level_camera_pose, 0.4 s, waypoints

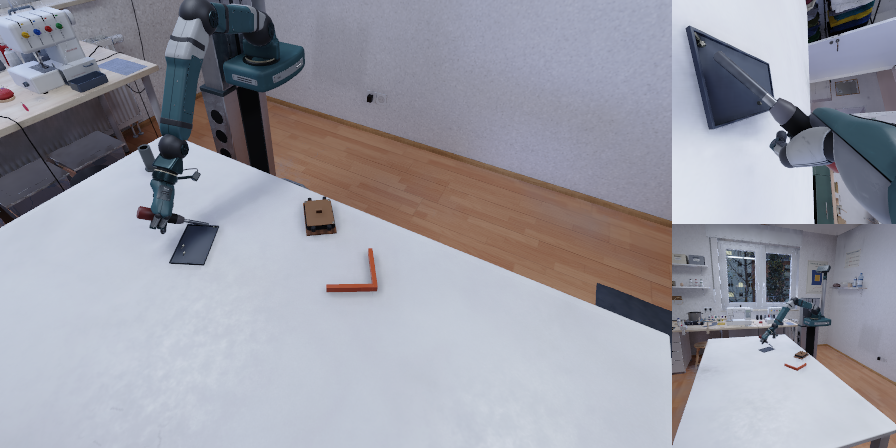R -499 737 698, -52 83 -21, 31 -5 -95, 0, tips 35 65 102, 21 40 65, 5 40 64. Base. Camera 780, 1 71 70, 100 -2 0
R375684425448583479531495405000t500500500i500500500m500500500 B500500500

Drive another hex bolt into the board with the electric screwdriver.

R377686425449584480530495405000t500501500i501509494m501505496
